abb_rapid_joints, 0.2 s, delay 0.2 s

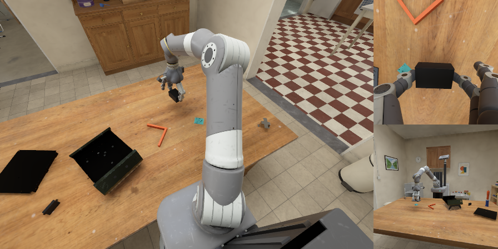R joints 31 43 33 77 -46 80 -30, 689 -119 166, -1 0 -100, 98 20 -1, 75, tips 0 -54 176, 30 95 176, 0 45 178, -30 95 176. Torso joints 679. Base. Camera 9 125 781, 56 -26 -79, -42 -91 0
MoveAbsJ [30.9,42.8,32.7,77.4,-46.4,79.7,-30.0], vmax, fine, tool0;
g_MoveTo 75.0;
Set_thumb [0.0,-53.7,175.8];
Set_index [30.3,94.8,176.2];
Set_middle [0.0,44.7,177.9];
Set_ring [-30.3,94.8,176.2];
Set_torso [678.5];
Set_base [0.0,0.0,0.0];

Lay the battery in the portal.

MoveAbsJ [25.8,41.4,36.4,80.2,-48.3,80.1,-37.5], vmax, fine, tool0;
g_MoveTo 60.5;
Set_thumb [0.0,-33.0,173.1];
Set_index [30.3,94.0,175.8];
Set_middle [0.0,13.1,170.7];
Set_ring [-30.3,94.0,175.8];
Set_base [0.2,0.0,0.0];
